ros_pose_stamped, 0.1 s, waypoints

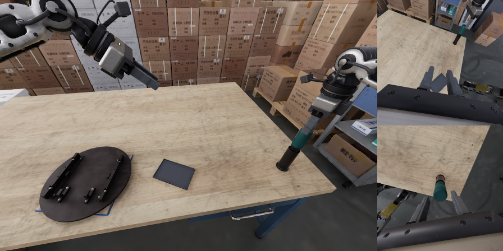R 565 -306 225, 1 1 -100, 75 -66 0, 52. L 476 180 379, 34 -63 -70, -88 -47 0, 30. Base. Head 11 40. Camera 123 16 543, 75 15 -64, 19 -98 0
right_pose: {position: {x: 0.5648, y: -0.3057, z: 0.2253}, orientation: {x: -0.910, y: -0.415, z: -0.007, w: 0.003}}
right_gripper: {position: 0.0518}
left_pose: {position: {x: 0.4764, y: 0.1805, z: 0.3793}, orientation: {x: 0.791, y: -0.475, z: 0.331, w: 0.197}}
left_gripper: {position: 0.0304}
base: {forward: 0.0000, left: 0.0000, turn_left: 0.000}
head: {pan: 0.191, tilt: 0.698}

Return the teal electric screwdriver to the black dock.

finished: true
